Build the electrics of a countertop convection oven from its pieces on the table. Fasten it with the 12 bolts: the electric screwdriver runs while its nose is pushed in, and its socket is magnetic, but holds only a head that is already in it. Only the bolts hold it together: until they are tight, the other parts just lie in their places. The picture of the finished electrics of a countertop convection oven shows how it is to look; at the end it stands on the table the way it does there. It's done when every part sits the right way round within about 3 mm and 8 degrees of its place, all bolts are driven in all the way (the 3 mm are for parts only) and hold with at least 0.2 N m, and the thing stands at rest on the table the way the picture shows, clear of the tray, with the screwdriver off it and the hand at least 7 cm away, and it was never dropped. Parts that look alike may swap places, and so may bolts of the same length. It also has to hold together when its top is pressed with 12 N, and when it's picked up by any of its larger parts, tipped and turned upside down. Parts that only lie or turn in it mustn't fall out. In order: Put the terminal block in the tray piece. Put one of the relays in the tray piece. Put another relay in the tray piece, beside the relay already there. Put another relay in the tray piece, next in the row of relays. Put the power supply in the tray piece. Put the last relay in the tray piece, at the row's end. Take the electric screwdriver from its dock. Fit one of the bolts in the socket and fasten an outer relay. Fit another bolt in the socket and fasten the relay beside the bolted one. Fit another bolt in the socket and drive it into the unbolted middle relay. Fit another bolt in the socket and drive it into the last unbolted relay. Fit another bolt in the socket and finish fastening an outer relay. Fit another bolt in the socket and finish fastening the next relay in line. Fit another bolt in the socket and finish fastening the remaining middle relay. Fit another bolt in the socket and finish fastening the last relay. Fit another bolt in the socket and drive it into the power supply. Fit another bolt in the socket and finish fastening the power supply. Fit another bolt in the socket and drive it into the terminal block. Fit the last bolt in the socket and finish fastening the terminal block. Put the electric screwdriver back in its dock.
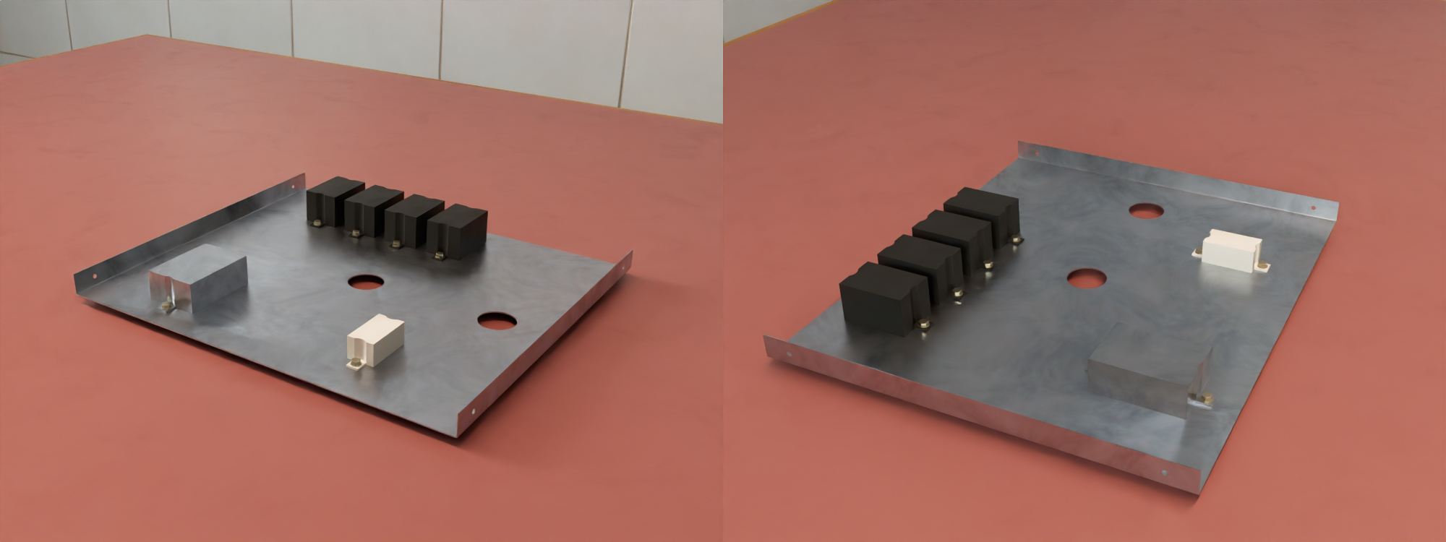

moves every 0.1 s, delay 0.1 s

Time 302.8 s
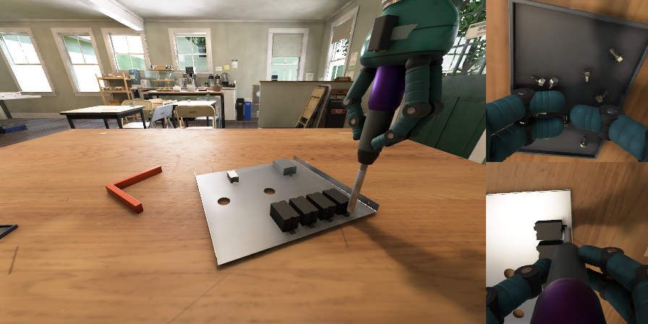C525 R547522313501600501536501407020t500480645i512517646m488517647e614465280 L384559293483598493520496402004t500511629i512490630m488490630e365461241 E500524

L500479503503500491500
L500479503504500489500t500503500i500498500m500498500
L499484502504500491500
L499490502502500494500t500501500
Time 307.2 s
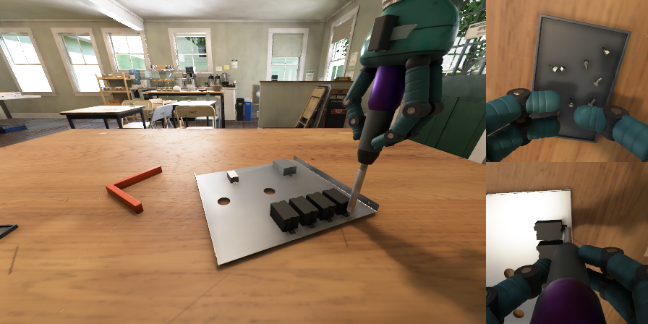C525 R547522313501600501536501407020t500480645i512517646m488517647e614465280 L384548295501600499519499402010t500514630i512487631m488487630e364454232 E500524

hold
hold
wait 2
L500500500501498500500
L501500500501495500500
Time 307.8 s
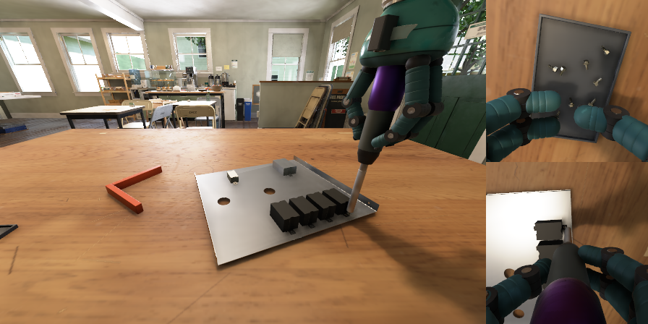C525 R547522313501600501536501407020t500480645i512517646m488517647e614465280 L384548295501600499519499402010t500514630i512487631m488487630e364454232 E500524

L502500499500490500500
L502501500500481500500
L503501500500473500500
L504501500500467500500
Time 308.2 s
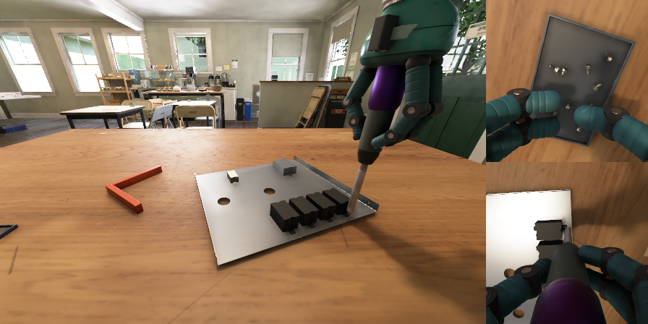C525 R547522313501600501536501407020t500480645i512517646m488517647e614465280 L385548295500600500535500406010t500514630i512487631m488487630e364454232 E500524

L504500501500463500500
L504500501500461500500
L504501501500461500500
L504502500500460500500
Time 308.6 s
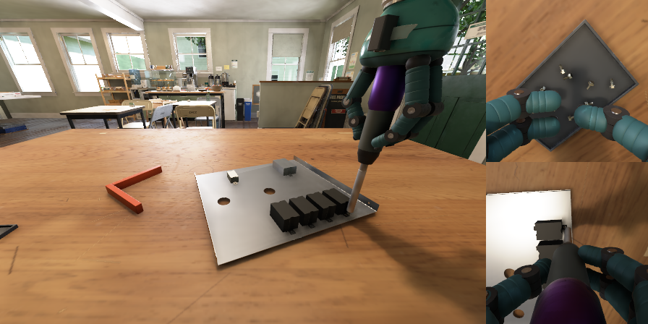C525 R547522313501600501536501407020t500480645i512517646m488517647e614465280 L387548295500600500578500438010t500514630i512487631m488487630e364455233 E500524

L503501500500459500500
L503500501500460500500
L504500501500461500500
L504501500500461500500
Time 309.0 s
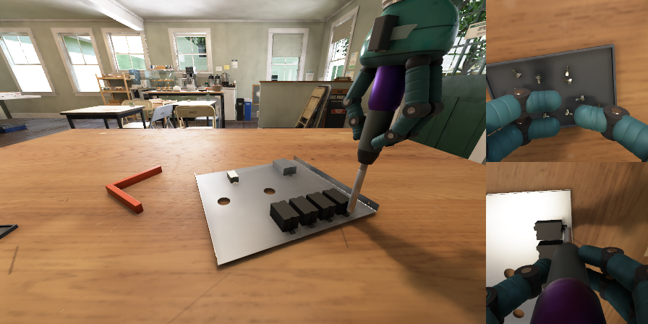C525 R547522313501600501536501407020t500480645i512517646m488517647e614465280 L388549296500600500600500493010t500514630i512487631m488487630e364456234 E500524

L504501500501462500500
L504501500501467500500
L503500500500473500500
L501500500500481500500
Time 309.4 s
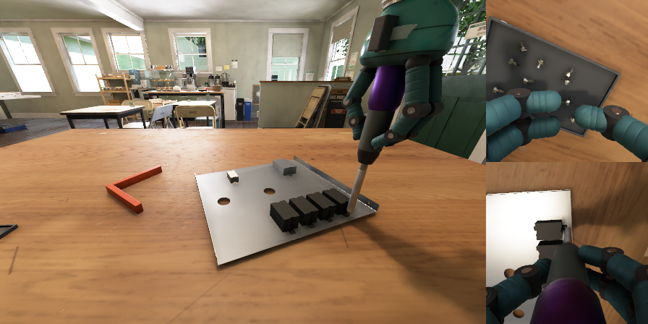C525 R547522313501600501536501407020t500480645i512517646m488517647e614465280 L390549296500600500589500546010t500514630i512487631m488487630e364456234 E500524

L500500500500489500500
hold
hold
hold
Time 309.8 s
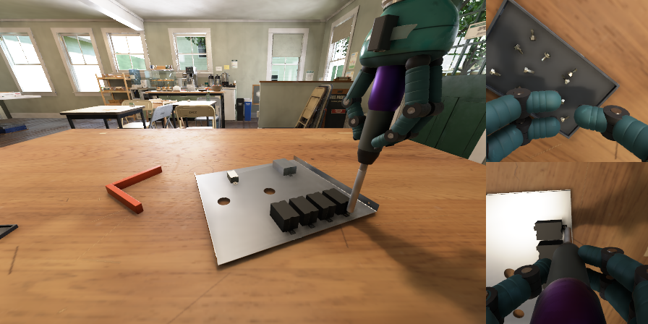C525 R547522313501600501536501407020t500480645i512517646m488517647e614465280 L390549296500600500578500563010t500514630i512487631m488487630e364456234 E500524

hold
hold
hold
hold
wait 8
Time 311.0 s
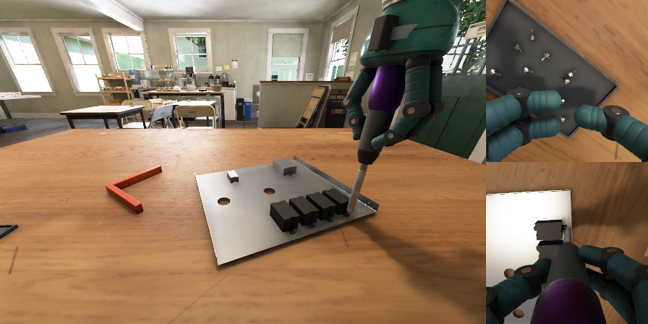C525 R547522313501600501536501407020t500480645i512517646m488517647e614465280 L390549296500600500578500562010t500514630i512487631m488487630e364456234 E500524

hold
hold
hold
hold
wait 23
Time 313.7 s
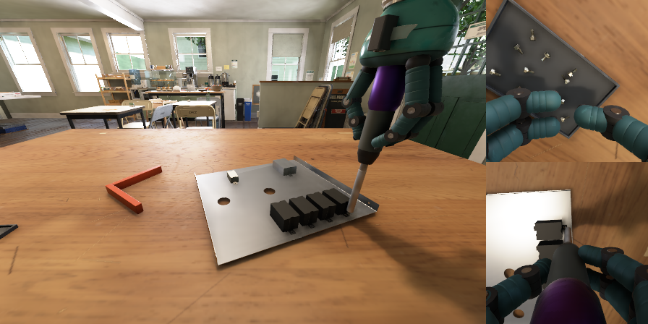C525 R547522313501600501536501407020t500480645i512517646m488517647e614465280 L390549296500600500578500562010t500514630i512487631m488487630e364456234 E500524

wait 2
L500500500500499500500
L498500500500497500500
L496500501500494500500
L493499501500489500500
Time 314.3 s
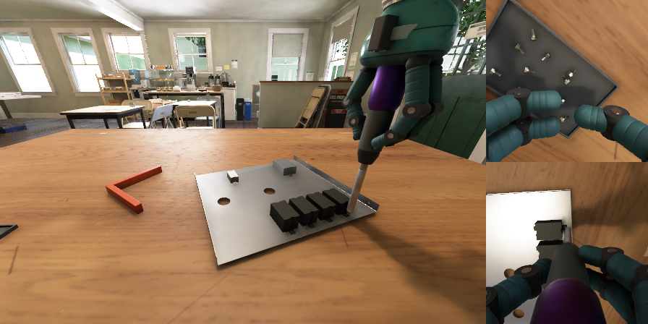C525 R547522313501600501536501407020t500480645i512517646m488517647e614465280 L390549296500600500577500564010t500514630i512487631m488487630e364456234 E500524

L491499501500484500500
L489500501500482500500
L489500501500483500500
L490500501500487500500
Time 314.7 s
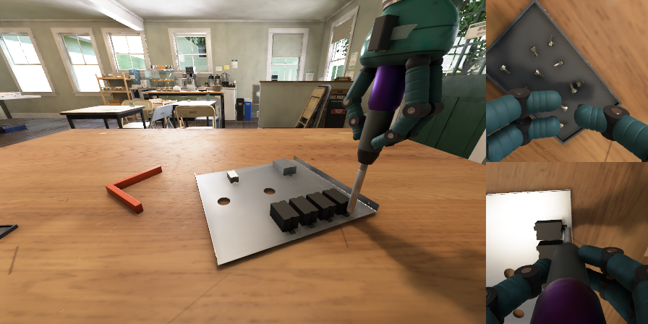C525 R547522313501600501536501407020t500480645i512517646m488517647e614465280 L386549296500600500562500579010t500514630i512487631m488487630e364456234 E500524

L493500501500492500500
hold
hold
hold
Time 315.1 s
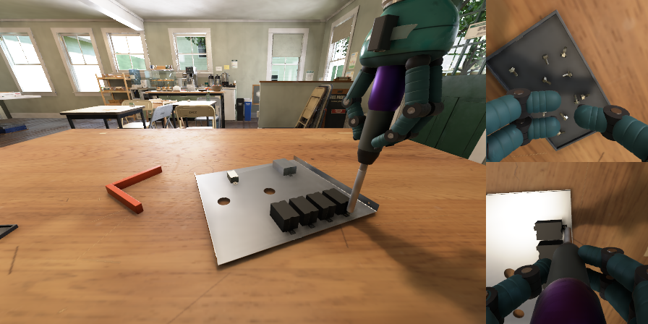C525 R547522313501600501536501407020t500480645i512517646m488517647e614465280 L383549297500600500550500586010t500514630i512487631m488487630e364456233 E500524

hold
hold
hold
hold
Rt500531485
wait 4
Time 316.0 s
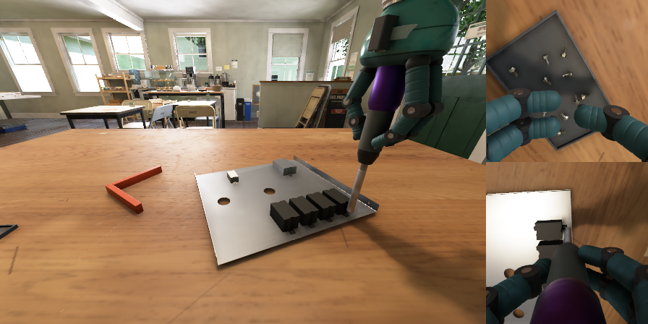C525 R547522313501600501536501407020t500480645i512517646m488517647e614465280 L383549297500600500551500586010t500514630i512487631m488487630e364456233 E500524

Ri500477490
hold
hold
hold
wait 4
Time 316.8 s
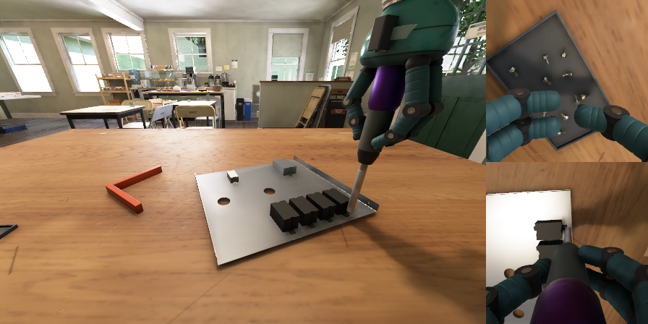C525 R547522313501600501536501407020t500480645i512517646m488517647e614465280 L383549297500600500551500586010t500514630i512487631m488487630e364456233 E500524

hold
hold
hold
hold
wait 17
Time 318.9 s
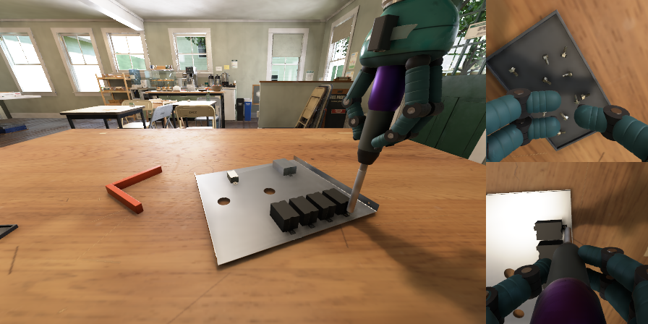C525 R547522313501600501536501407020t500480645i512517646m488517647e614465280 L383549297500600500551500586010t500514630i512487631m488487630e364456233 E500524

hold
hold
hold
hold
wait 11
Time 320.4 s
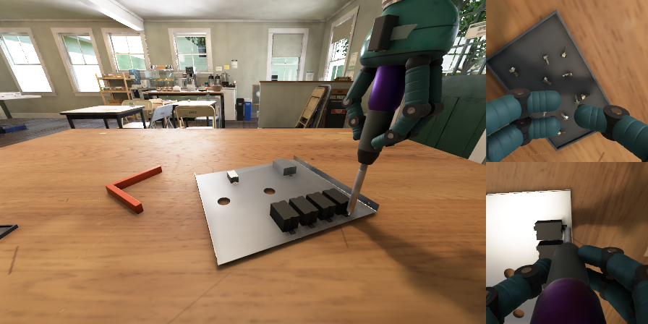C525 R547522313501600501536501407020t500480645i512517646m488517647e614465280 L383549297500600500551500586010t500514630i512487631m488487630e364456233 E500524

R500499502 L500501500
R499499505 L499504500
R499500506 L498509501500499500500t500499500
R499501504 L497514501
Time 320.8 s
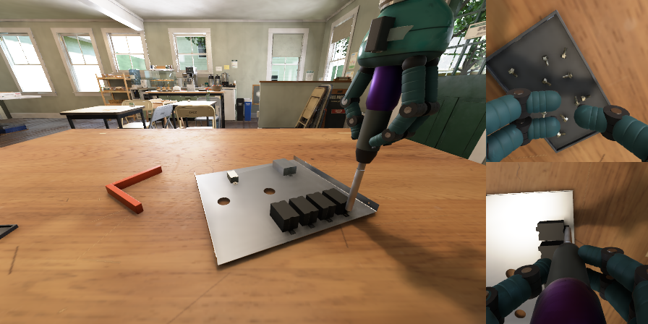C525 R547522314501600501537501407020t500480645i512517646m488517647e614465281 L383550297500600500550500586010t500514630i512487631m488487630e364456233 E500524

R500502501 L497517502500499500500i500501500e501505508
R500501500 L497517502500499500500
R500501501 L497515503
R500501501 L498513500
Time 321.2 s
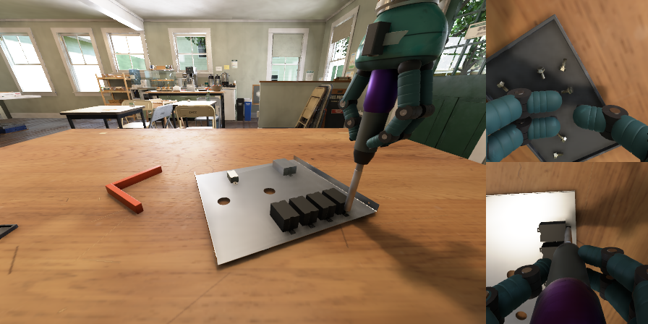C525 R547523315501600501537500407020t500481645i512517646m488517647e614465281 L382557298500600500549500587009t500513630i512488630m488487630e364458236 E500524

R500502500 L499508501
R501501499 L500505500
R501501499
R500500499
